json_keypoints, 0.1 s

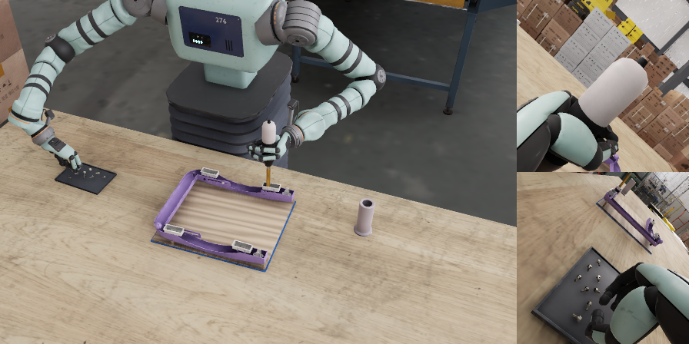R 444 -301 23, -7 1 -100, 10 99 0, 2, tips 15 29 90, 15 50 91, 5 37 62. L 351 220 183, 50 -86 0, -86 -50 4, 0, tips 13 -31 102, 17 -36 103, 4 -35 101. Base. Camera 1477 688 1132, -71 -28 -64, -37 93 1
{"right": {"points": [452.4, -301.3, 142.8, 443.1, -311.5, 23.1, 445.4, -289.5, 23.1], "thumb": [15.0, 28.8, 90.4], "index": [15.3, 50.3, 91.4], "middle": [4.8, 36.5, 62.1]}, "left": {"points": [290.4, 323.7, 183.0, 342.3, 215.0, 183.9, 359.5, 225.0, 183.1], "thumb": [12.7, -30.7, 101.9], "index": [17.3, -36.4, 103.0], "middle": [3.6, -35.3, 100.8]}, "base": [0.0, 0.0, 0.000]}

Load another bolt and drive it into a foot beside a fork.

{"right": {"points": [450.7, -311.3, 136.4, 442.6, -322.0, 16.7, 444.5, -299.9, 16.6], "thumb": [14.9, 29.0, 89.9], "index": [15.2, 50.2, 91.3], "middle": [4.7, 36.6, 62.3]}, "left": {"points": [290.5, 324.0, 182.2, 342.3, 215.3, 184.5, 359.6, 225.4, 183.6], "thumb": [17.3, -47.6, 96.0], "index": [14.3, -14.4, 89.0], "middle": [3.7, -35.2, 100.9]}}
